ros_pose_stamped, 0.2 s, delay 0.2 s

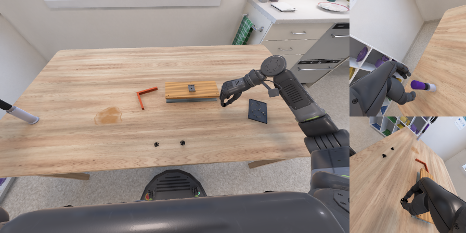R 455 -271 100, 0 1 -100, 12 99 0, 0, tips 15 35 124, 17 55 126, 7 45 63, -10 43 56, -22 42 51. L 471 728 274, -9 -4 -100, -48 -88 8, 45, tips 14 -17 124, 24 -76 126, 6 -77 126, -10 -40 66, -21 -40 59. Base. Head -3 53. Camera 109 -3 554, 53 -4 -85, -6 -100 1
right_pose: {position: {x: 0.4549, y: -0.2709, z: 0.0999}, orientation: {x: -0.058, y: -0.998, z: -0.003, w: 0.003}}
right_gripper: {position: 0.0000}
right_thumb: {thumb_x: 0.0149, thumb_y: 0.0351, thumb_z: 0.1242}
right_index: {index_x: 0.0170, index_y: 0.0548, index_z: 0.1260}
right_middle: {middle_x: 0.0068, middle_y: 0.0449, middle_z: 0.0625}
right_ring: {ring_x: -0.0098, ring_y: 0.0426, ring_z: 0.0560}
right_little: {little_x: -0.0215, little_y: 0.0420, little_z: 0.0510}
left_pose: {position: {x: 0.4714, y: 0.7275, z: 0.2736}, orientation: {x: 0.968, y: -0.247, z: -0.038, w: 0.031}}
left_gripper: {position: 0.0448}
left_thumb: {thumb_x: 0.0144, thumb_y: -0.0168, thumb_z: 0.1243}
left_index: {index_x: 0.0238, index_y: -0.0765, index_z: 0.1257}
left_middle: {middle_x: 0.0058, middle_y: -0.0768, middle_z: 0.1257}
left_ring: {ring_x: -0.0101, ring_y: -0.0401, ring_z: 0.0663}
left_little: {little_x: -0.0212, little_y: -0.0396, little_z: 0.0593}
base: {forward: 0.0000, left: 0.0000, turn_left: 0.000}
head: {pan: -0.059, tilt: 0.922}

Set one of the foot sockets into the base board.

right_pose: {position: {x: 0.5446, y: -0.2744, z: 0.1003}, orientation: {x: -0.254, y: -0.967, z: 0.001, w: 0.000}}
right_gripper: {position: 0.0003}
right_thumb: {thumb_x: 0.0160, thumb_y: 0.0450, thumb_z: 0.1212}
right_index: {index_x: 0.0180, index_y: 0.0462, index_z: 0.1230}
right_middle: {middle_x: 0.0068, middle_y: 0.0449, middle_z: 0.0629}
right_ring: {ring_x: -0.0099, ring_y: 0.0425, ring_z: 0.0560}
right_little: {little_x: -0.0210, little_y: 0.0412, little_z: 0.0509}
left_pose: {position: {x: 0.4717, y: 0.7277, z: 0.2732}, orientation: {x: 0.968, y: -0.247, z: -0.038, w: 0.031}}
left_gripper: {position: 0.0446}
left_thumb: {thumb_x: 0.0146, thumb_y: -0.0172, thumb_z: 0.1243}
left_index: {index_x: 0.0237, index_y: -0.0764, index_z: 0.1257}
left_middle: {middle_x: 0.0063, middle_y: -0.0765, middle_z: 0.1256}
left_ring: {ring_x: -0.0102, ring_y: -0.0402, ring_z: 0.0663}
left_little: {little_x: -0.0211, little_y: -0.0396, little_z: 0.0586}
base: {forward: 0.0001, left: 0.0002, turn_left: 0.000}
